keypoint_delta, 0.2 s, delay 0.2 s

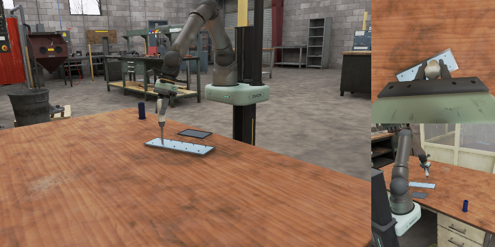R -118 287 1278, -28 94 -20, -61 -1 80, 30. Base. Camera 1209, -1 26 97, 100 3 0

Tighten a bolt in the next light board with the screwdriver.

R501508500484500525520501478 B500500500
